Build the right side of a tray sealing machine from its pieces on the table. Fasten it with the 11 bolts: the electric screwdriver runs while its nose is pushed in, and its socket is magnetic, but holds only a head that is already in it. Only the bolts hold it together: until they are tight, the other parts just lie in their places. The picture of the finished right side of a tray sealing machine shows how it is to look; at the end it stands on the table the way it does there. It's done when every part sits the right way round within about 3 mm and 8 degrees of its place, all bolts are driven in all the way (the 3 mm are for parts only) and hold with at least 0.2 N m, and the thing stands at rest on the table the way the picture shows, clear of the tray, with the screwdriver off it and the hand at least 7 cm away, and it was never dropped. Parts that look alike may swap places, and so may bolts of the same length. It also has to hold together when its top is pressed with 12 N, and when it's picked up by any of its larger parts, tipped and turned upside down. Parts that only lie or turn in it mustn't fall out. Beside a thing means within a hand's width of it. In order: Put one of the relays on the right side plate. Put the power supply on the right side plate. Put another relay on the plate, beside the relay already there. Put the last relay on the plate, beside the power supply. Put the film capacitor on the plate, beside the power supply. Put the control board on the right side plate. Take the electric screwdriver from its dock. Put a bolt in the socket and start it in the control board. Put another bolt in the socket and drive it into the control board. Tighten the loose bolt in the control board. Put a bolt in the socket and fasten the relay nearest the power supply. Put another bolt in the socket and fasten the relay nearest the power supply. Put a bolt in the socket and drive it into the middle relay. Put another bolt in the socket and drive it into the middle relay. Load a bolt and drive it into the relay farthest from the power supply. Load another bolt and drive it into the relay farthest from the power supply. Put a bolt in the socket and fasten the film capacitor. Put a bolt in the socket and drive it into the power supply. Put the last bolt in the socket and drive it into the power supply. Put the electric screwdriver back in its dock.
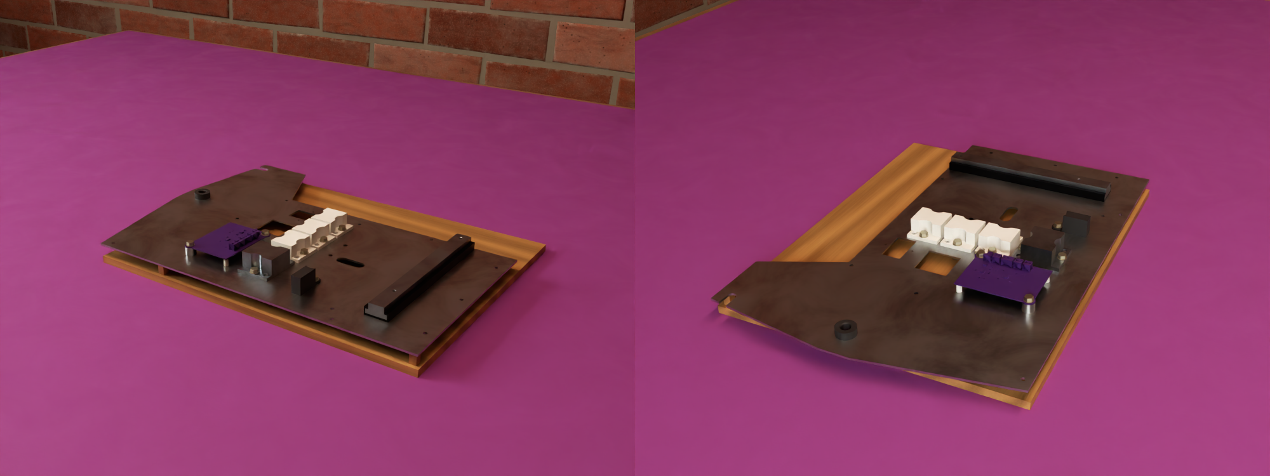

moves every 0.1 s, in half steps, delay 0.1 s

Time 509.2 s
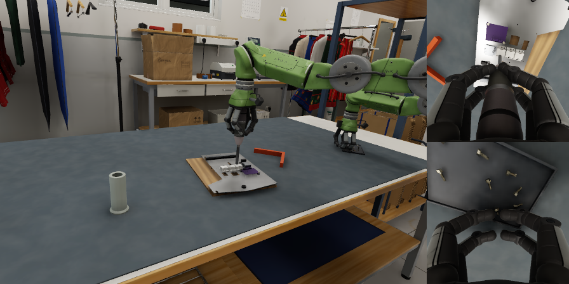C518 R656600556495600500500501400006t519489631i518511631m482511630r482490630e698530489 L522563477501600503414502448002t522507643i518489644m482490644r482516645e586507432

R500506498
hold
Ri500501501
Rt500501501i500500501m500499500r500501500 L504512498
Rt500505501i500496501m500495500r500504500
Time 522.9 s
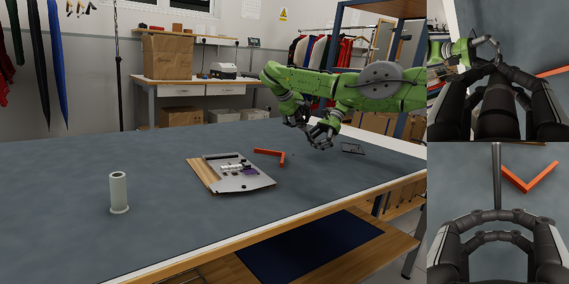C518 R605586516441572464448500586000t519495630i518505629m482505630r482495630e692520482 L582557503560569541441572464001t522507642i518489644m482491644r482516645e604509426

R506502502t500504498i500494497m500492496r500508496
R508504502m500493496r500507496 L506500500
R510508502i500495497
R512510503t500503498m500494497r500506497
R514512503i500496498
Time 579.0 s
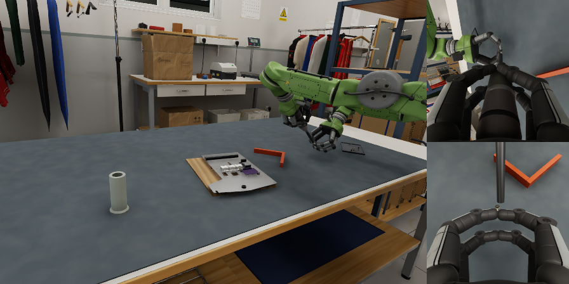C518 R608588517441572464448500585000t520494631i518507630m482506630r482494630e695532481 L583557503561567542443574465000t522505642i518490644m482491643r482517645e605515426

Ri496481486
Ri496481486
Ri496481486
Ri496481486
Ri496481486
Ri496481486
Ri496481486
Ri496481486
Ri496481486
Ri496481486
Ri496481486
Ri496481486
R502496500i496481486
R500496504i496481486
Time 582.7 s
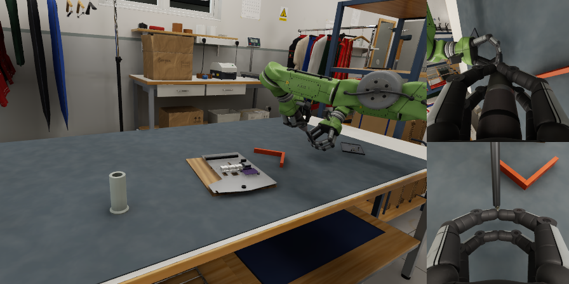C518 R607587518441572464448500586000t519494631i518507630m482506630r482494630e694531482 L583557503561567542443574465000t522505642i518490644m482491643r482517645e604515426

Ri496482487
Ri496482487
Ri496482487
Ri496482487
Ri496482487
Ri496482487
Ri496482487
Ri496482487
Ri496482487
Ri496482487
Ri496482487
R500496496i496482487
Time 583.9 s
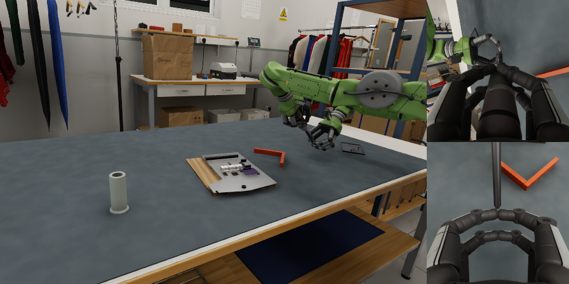C518 R607586517441572464448500585000t519494631i518507630m482506630r482494630e694531481 L583557503561567542443574465000t522505642i518490644m482491643r482517645e604515426

R498494496i496482487
R496490496i496482487
R496490496i496482487
R498492496i496481486
R498490496i496481486
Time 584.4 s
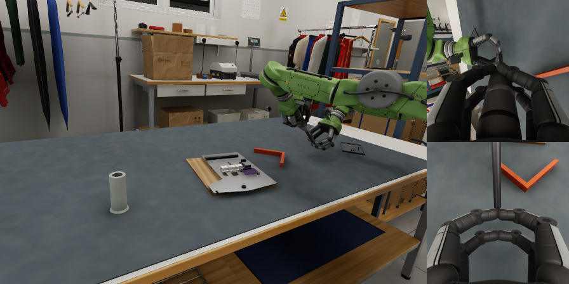C518 R606586517441572464448501586000t519494631i518507630m482506630r482494630e694531481 L582556503561567542443574465000t522505642i518490644m482491643r482517645e604515426

R496490496i496481487
R496490496i496482487
R496490496i496482487
R496490496i500483489
R496492496t500511492i500484489m500483488r500517488
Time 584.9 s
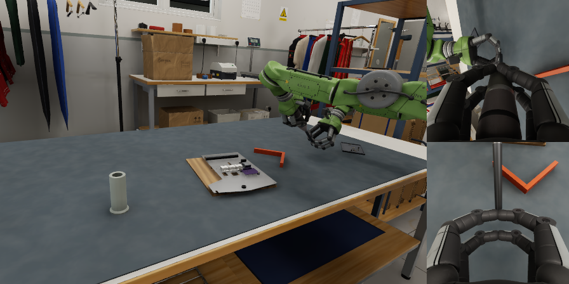C518 R606585516441572464448501585000t519495630i518506629m482506630r482494630e694531481 L582556503561567542443574465000t522505642i518490644m482491643r482517645e604515426

R494492496m500482488r500518488
R496492496t500512491i500483488m500481487r500519487 L506500500500500500500
Rr500518487 L508502500
R498492496t500512492i500484489m500482487 L508502500
Ri500483489
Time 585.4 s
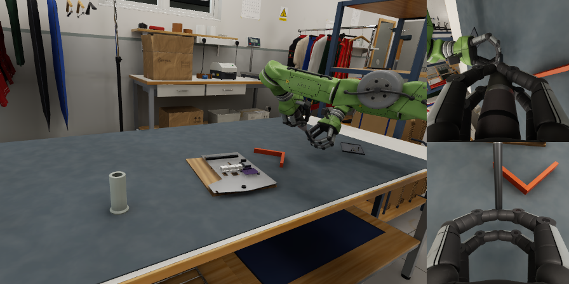C518 R605585516441572464448501585000t519495630i518506629m482506630r482494630e694531481 L582556502560568543442574464000t522505641i518490644m482491643r482517645e604515426

Rm500481487r500519487
hold
Rm500482487r500518487
R498494500t500509494i500487492m500485490r500515490
R500494500t500507496i500489494m500488493r500512493
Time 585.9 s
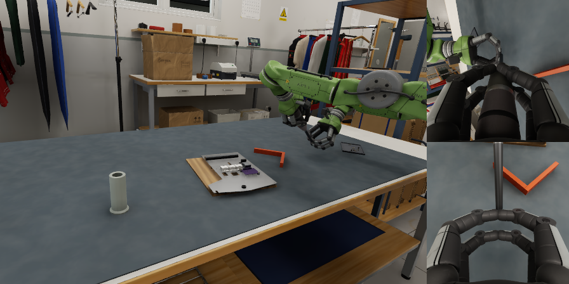C518 R605585516441572464448501585000t519495630i518506629m482506631r482494630e694531481 L582556502560568543442574464000t522505641i518490644m482491643r482517645e604515426

R504498500t500506496i500492495m500490494r500510494
R506502502t500503498i500495498m500494497r500506497
R508504504t500503498i500497498m500496497r500504497
R510506506
R514510503m500495497
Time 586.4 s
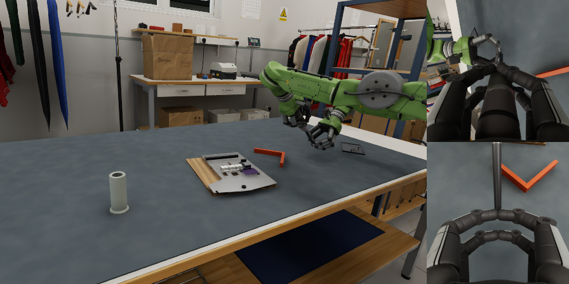C518 R606586517441572464448500586000t519494631i518506630m482506631r482494631e694531481 L583557503560567542443574464000t522505641i518490644m482491643r482517645e605515426

R516512503r500505498
R514510499
R512506497i500496499
hold
hold
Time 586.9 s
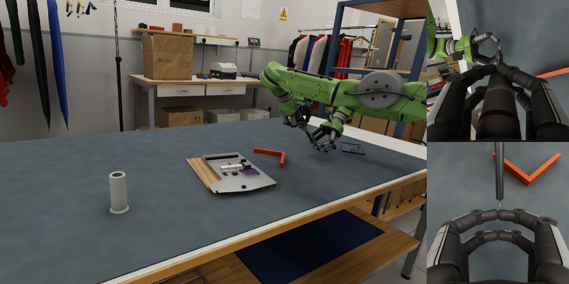C518 R609588517441572464448500586000t519495631i518507630m482506631r482494631e695532481 L583557503561567542443574465000t522505641i518490644m482491643r482517645e605515426

hold
Ri500496498
hold
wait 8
R504498498
R508496500t500501498i500498499m500498498r500502498
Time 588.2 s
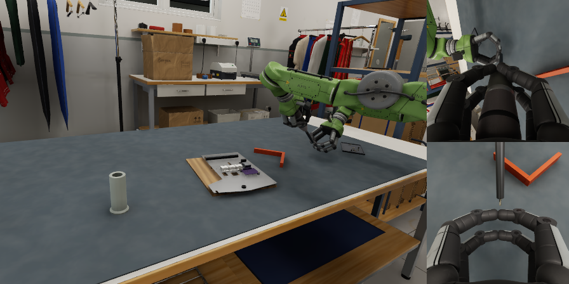C518 R609588517441572464448500585000t519495631i518506630m482506631r482494631e696532481 L583557503561567543443574465000t522505641i518490644m482491643r482517645e605515426

R514492505502498502500t500497499i500502500m500502499r500498499
R525490517510490502500t500495500i500504501m500505500r500495500 L496494496500500502500
R537492528520480503500i500504501 L488492491498500506500e492504502
R548494538534464506500 L471490485494500510500
R554496544544450506500 L459486480493500512500e480500507
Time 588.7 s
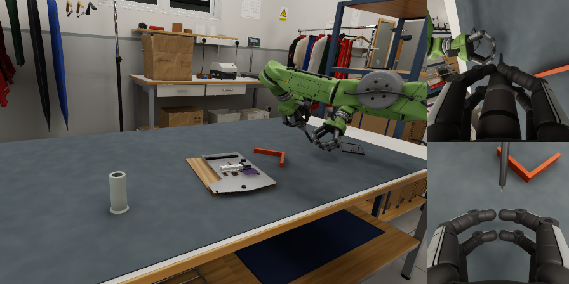C518 R614587521442574465442493581004t519490631i518509631m482510630r482490630e697533482 L581556502559569542441573464000t522505641i518490644m482491643r482517645e604515426

R556498550550440506500e503494520 L445480476491500516500
R558502547554434506500 L437482473489500521500e472488509
R558498547554428504500e503494518 L431478471489500521500
R558504543550426500500 L435484469489498521500
R554498546548426500500 L433480469489498523500
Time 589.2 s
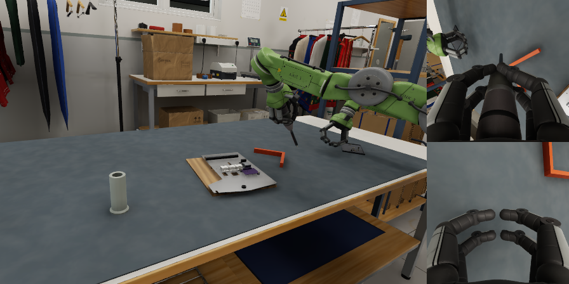C518 R630588534455585474411462526005t519489631i518511631m482511631r482489631e699534485 L565553495548580535432560458000t522505641i518490644m482491643r482517645e597513427

R556506540544424498500 L437490469487500521500
R556500540542422496500 L435488469489500521500
R558502535540420494500 L437490469489500521500
R560504533536420492500 L439490471487500523500
R561504531534418491500 L437492471487500523500
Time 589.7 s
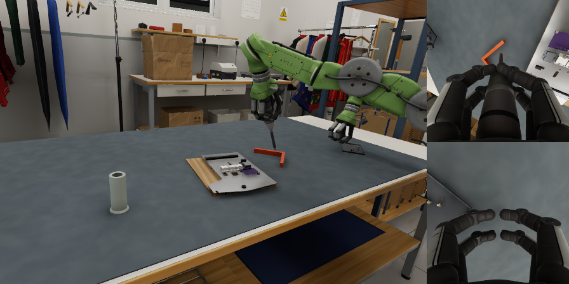C518 R645589546472595485422468446005t519489631i518511631m482511631r482489631e700535489 L546550487532591526422541452000t522505641i518490644m482491643r482517645e590508428

R559506529530416489500 L437494471489500521500
R559508527525418487500 L437494471489500521500
R555506526521426487500 L437496473489500523500
R549504520517436487500 L439498475489500523500
R535504512512454489500 L447502476489500521500
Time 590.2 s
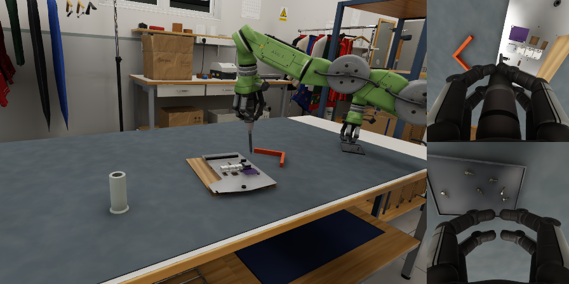C518 R661591555489599496482494402005t519489631i518511631m482511631r482489631e702540489 L527550479515598515416520449000t522505641i518490644m482491643r482517645e583507430

R522502507506472494500 L457508480491500516500
R512500503504488498500 L469516487493500512500
R504500500 L482520493496500510500
R502500498500500500500 L492518496
L500514498
